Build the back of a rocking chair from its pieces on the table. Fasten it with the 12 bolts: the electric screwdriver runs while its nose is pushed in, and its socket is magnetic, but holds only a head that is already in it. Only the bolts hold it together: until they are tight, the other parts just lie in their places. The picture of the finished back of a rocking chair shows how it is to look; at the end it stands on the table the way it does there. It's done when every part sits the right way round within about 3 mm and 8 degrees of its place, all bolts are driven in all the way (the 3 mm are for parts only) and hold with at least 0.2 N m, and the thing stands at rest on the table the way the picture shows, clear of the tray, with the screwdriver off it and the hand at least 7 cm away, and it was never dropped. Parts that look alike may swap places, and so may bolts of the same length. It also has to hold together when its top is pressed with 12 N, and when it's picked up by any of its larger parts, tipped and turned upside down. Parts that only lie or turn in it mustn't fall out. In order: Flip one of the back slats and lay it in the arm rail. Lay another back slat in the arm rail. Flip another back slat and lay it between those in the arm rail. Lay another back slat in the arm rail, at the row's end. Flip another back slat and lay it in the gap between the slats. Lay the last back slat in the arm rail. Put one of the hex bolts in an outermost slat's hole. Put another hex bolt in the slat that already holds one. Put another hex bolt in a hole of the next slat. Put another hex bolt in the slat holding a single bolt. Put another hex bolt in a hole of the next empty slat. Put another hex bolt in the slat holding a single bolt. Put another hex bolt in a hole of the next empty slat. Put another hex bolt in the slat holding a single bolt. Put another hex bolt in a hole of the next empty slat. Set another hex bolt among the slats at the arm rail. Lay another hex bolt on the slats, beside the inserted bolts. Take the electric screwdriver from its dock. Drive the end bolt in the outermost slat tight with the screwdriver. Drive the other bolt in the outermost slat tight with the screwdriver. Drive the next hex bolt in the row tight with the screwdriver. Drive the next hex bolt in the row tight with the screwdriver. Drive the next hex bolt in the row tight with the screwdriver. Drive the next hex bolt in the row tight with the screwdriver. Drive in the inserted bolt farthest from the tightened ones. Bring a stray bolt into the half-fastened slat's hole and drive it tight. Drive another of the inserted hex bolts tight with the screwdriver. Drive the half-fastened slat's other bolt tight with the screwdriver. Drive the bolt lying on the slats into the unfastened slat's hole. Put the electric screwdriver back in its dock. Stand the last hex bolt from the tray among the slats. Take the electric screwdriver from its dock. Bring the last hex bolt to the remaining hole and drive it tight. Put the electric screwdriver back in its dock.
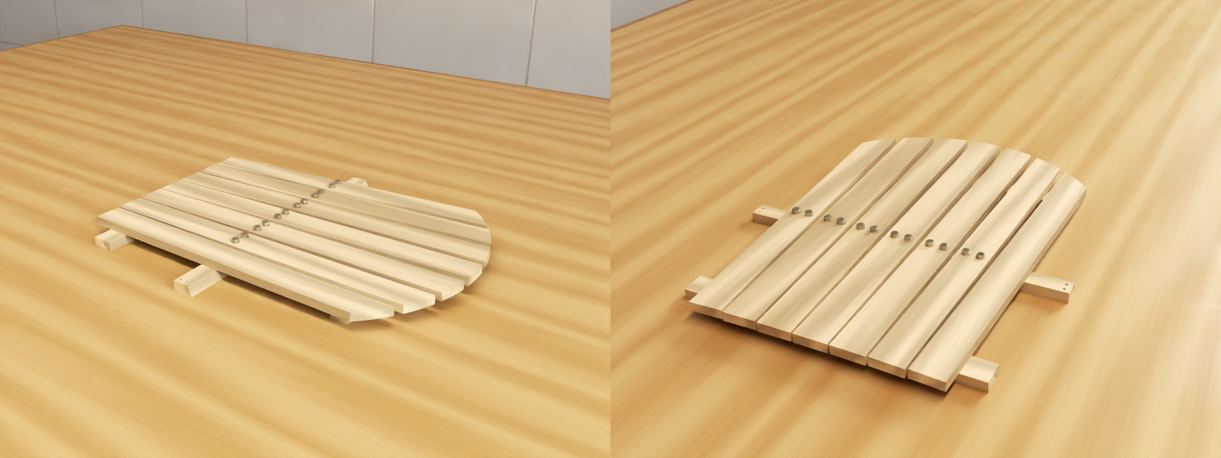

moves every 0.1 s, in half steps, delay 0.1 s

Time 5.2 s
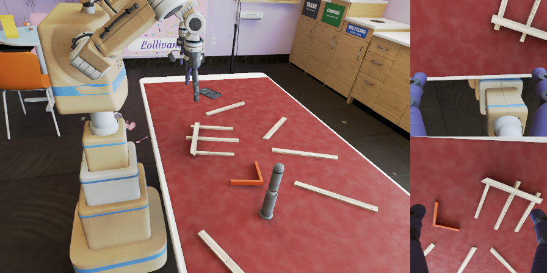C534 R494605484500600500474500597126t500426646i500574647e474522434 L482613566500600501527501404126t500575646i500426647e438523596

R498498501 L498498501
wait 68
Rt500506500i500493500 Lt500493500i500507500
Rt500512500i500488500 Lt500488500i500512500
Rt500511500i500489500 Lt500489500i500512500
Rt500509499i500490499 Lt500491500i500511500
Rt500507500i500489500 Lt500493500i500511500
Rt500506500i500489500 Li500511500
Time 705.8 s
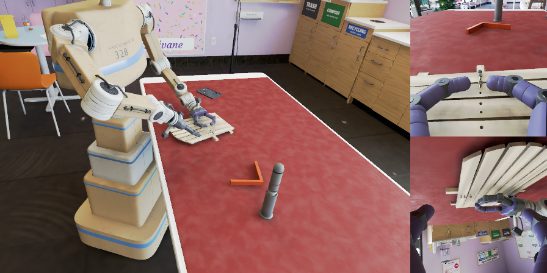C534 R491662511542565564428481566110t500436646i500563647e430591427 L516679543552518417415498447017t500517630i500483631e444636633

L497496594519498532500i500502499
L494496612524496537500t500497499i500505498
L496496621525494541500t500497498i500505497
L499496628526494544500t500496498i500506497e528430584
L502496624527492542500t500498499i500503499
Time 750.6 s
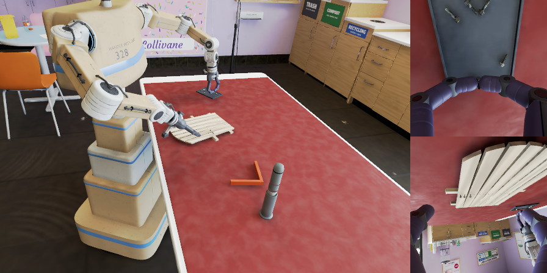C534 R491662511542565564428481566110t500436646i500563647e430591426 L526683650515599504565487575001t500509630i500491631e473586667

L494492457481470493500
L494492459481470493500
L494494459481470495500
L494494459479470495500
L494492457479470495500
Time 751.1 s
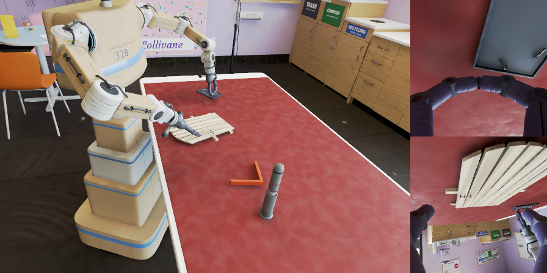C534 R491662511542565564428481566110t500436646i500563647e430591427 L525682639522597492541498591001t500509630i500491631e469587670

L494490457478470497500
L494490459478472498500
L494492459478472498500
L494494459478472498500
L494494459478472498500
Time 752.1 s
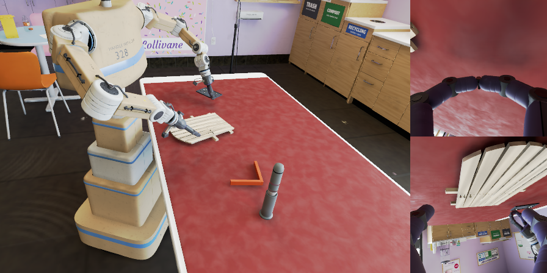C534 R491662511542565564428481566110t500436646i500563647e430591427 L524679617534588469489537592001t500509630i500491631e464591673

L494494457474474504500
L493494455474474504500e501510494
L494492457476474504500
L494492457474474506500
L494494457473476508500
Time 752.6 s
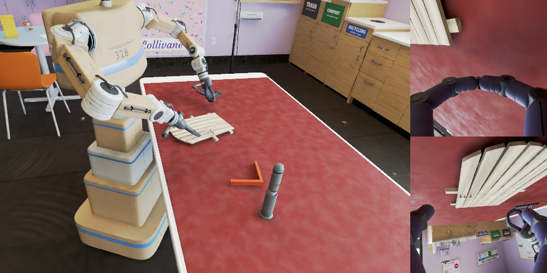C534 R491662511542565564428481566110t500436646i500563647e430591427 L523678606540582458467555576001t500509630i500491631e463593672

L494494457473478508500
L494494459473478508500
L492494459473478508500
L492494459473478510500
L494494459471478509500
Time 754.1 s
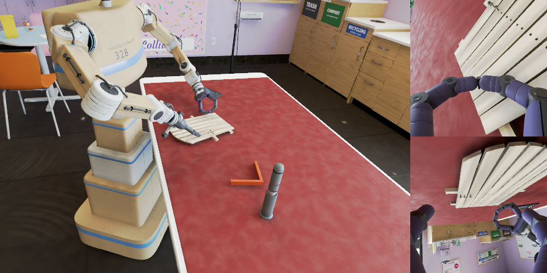C534 R491662511542565564428481566110t500436646i500563647e430591427 L520676571550552431423563492001t500509630i500491631e458613663

L496492458471486515500
L494494457469486517500e495526472
L494494459469488517500
L494494459471490517500
L494496457471490517500
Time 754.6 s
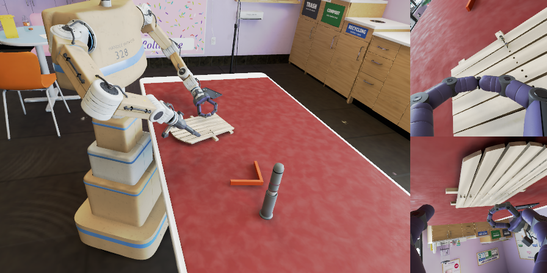C534 R491662511542565564428481566110t500436646i500563647e430591427 L519674559551540424417545467001t500509630i500491631e456620656

L494496457471490517500
L492496457469490517500
L492496459468492519500
L494494459470494519500
L493496461473494518500
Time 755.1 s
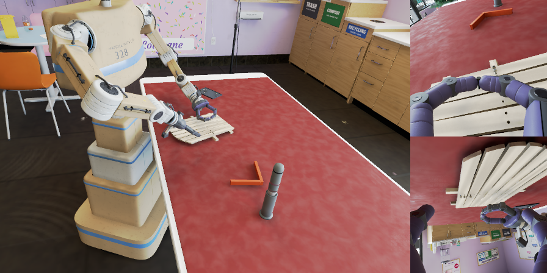C534 R491662511542565564428481566110t500436646i500563647e430591427 L518674548552527419414518452001t500509630i500491631e453627647

L494500467476494514500
L496506474481496512500
L498514485488498507500
L498520493
L498522500
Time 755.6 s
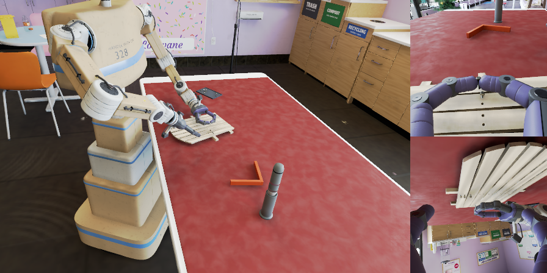C534 R491662511542565564428481566110t500436646i500563647e430591427 L518676541552518417415500447001t500509630i500491631e451632638

L498520501500500500500
L498516501
L498510501
L500504502
hold
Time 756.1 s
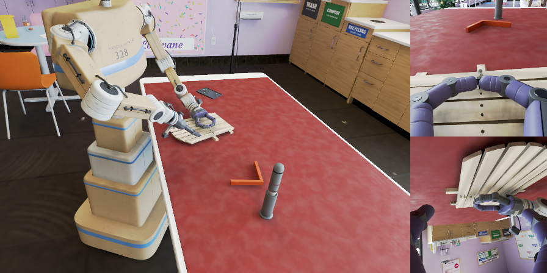C534 R491662511542565564428481566110t500436646i500563647e430591427 L517681541552518417415500447001t500509630i500491631e450634634

hold
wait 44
L496502501
L492506500
L492504500
hold
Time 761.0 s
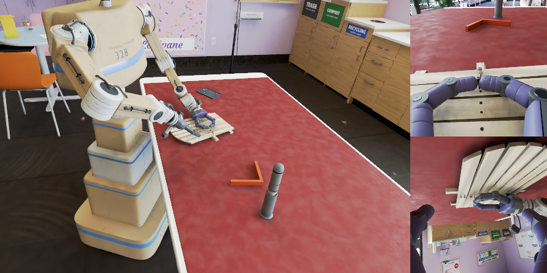C534 R491662511542565564428481566110t500436646i500563647e430591427 L517682541552518417415500447001t500509630i500491631e450634634

hold
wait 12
L500498500
L500500500
hold
hold
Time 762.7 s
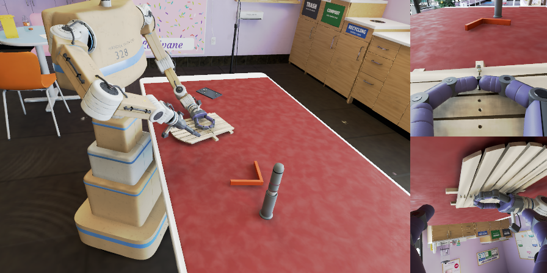C534 R491662511542565564428481566110t500436646i500563647e430591427 L517682541552518417415500447001t500509630i500491631e450634633

L498496500
hold
hold
hold
hold
hold
hold
hold
hold
hold
hold
hold
hold
L498498501
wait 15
L500498502
hold
L500500502
hold
hold
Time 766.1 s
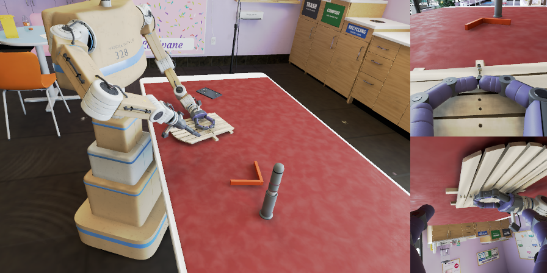C534 R491662511542565564428481566110t500436646i500563647e430591427 L517683541552518417415500447001t500509630i500491631e450634633

Lt500495497
hold
hold
hold
hold
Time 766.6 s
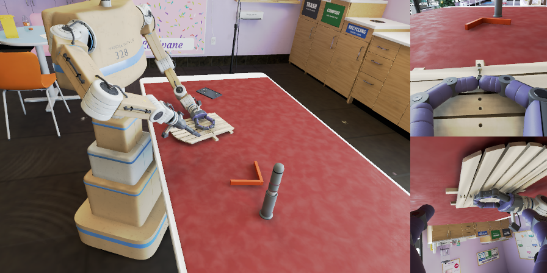C534 R491662511542565564428481566110t500436646i500563647e430591427 L517683541552518417415500447000t500509630i500492631e450634633

Lt500497498i500504498
Lt500500499i500501500
Lt500504500i500497500
Li500496500
hold
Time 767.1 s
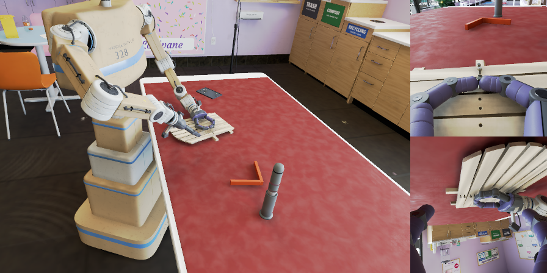C534 R491662511542565564428481566110t500436646i500563647e430591427 L517683541552518417415500447002t500510630i500491630e450634633

hold
Lt500502500i500497500
Li500498500
hold
hold
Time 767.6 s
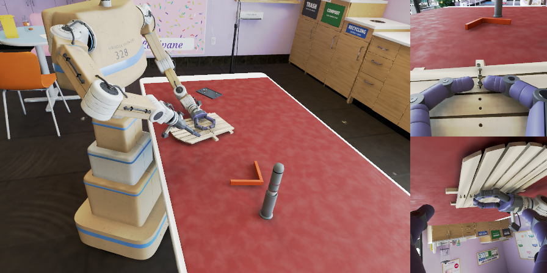C534 R491662511542565564428481566110t500436646i500563647e430591427 L517683541552518417415500447010t500514630i500487630e450634633

Lt500503500i500497500
hold
Lt500503500
hold
L497494503
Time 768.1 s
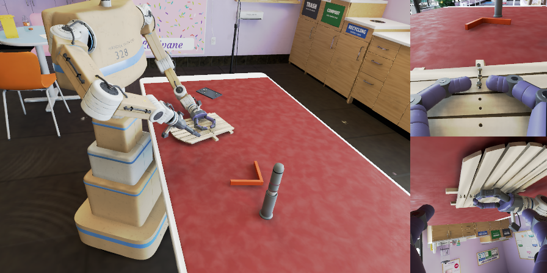C534 R491662511542565564428481566110t500436646i500563647e430591427 L517683541552518417415500447016t500517630i500484631e450634633

L494488509
L491482512
L490480514
L493484513
L494490507
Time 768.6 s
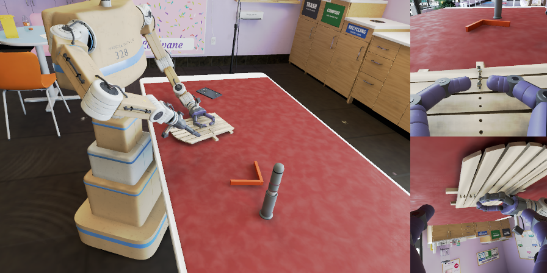C534 R491662511542565564428481566110t500436646i500563647e430591427 L515680543552518417415500447017t500517630i500484631e449633637

hold
hold
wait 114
L501498513504500501500e512492511
L503498528510500502500t500499500i500501500
L508498551517500506500
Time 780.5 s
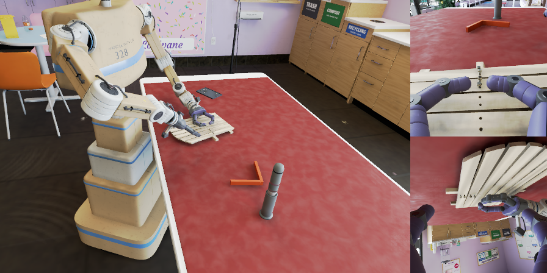C534 R491662511542565564428481566110t500436646i500563647e430591427 L515679544552519417415500447017t500517630i500484631e449633639

L510498575525498508500t500498500i500502500
L510498598531500510500t500497499i500503499
L513496613536500511500t500496498i500505498
L513496621540502512500t500496498i500506497
L511496618540502514500i500504498e526422568
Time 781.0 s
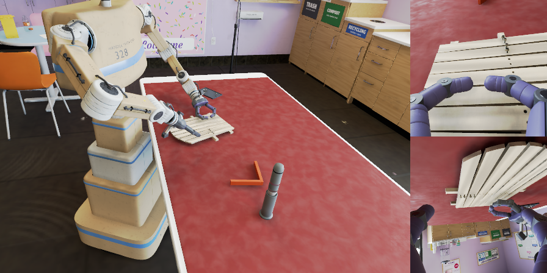C534 R491662511542565564428481566110t500436646i500563647e430591427 L518680566550543425416506447010t500514629i500487630e452622657

L512496616540502514500t500497500i500503499
L513496619542502515500t500498500
L514496617539504516500t500498500i500502500
L516494616539504516500t500502502i500497503
L517494614539504516500
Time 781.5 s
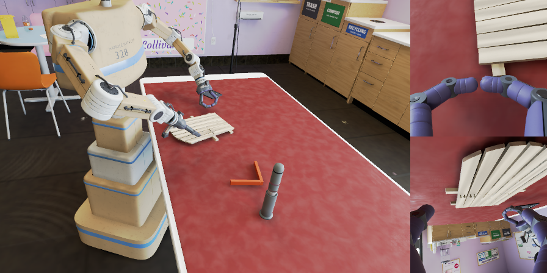C534 R491662511542565564428481566110t500436646i500563647e430591427 L521681595543570443414514451002t500510628i500491628e457603671

L517496612539504518500
L517498614538506520500
L517500614538506520500
L518498618540506521500
L518496618540506521500
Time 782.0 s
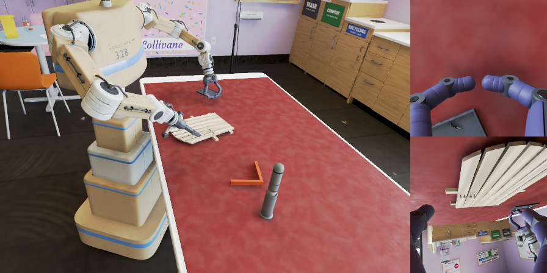C534 R491662511542565564428481566110t500436646i500563647e430591427 L526681630527592472409515461007t500512630i500489631e463594672

L515494605535504517500
L512496592531504516500
L508496568525504515500
L504496542516502510500
L499498520509502504500
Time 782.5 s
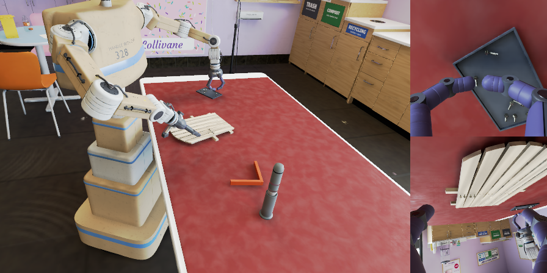C534 R491662511542565564428481566110t500436646i500563647e430591427 L530681657512599499405511470007t500512630i500489631e472592665

L497498505506500501500
L498496500
hold
hold
hold
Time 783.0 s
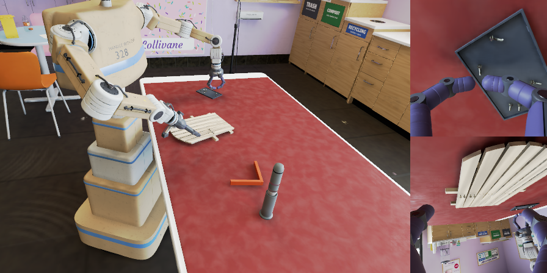C534 R491662511542565564428481566110t500436646i500563647e430591427 L530681660510599503405510470007t500512630i500489631e474591663

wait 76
L497498497
L499508496
L500520494
L500524494
L499522498
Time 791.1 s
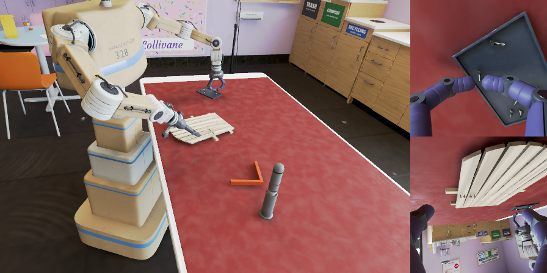C534 R491662511542565564428481566110t500436646i500563647e430591427 L530684659510599503405510470007t500512630i500489631e475593662

L499518498
L498512500
L498506500
hold
hold
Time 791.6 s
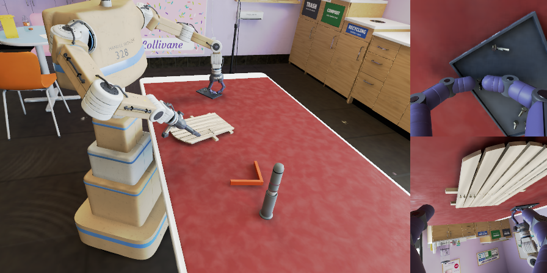C534 R491662511542565564428481566110t500436646i500563647e430591427 L531688659510599503405510470007t500512630i500489630e476595659

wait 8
Li500499501
hold
hold
Lt500495500i500504501
hold
Lt500495500i500505500
Lt500500499i500502498
Lt500500498i500504497
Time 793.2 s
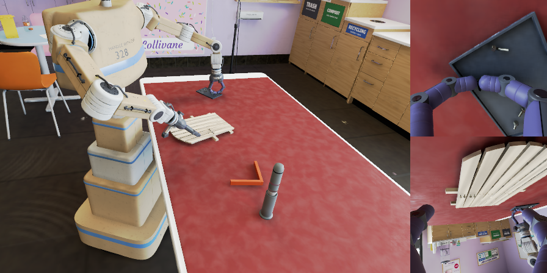C534 R491662511542565564428481566110t500436646i500563647e430591427 L531688659510599504405510470001t500508631i500491632e476595659

hold
Lt500498499
Li500503499
hold
hold
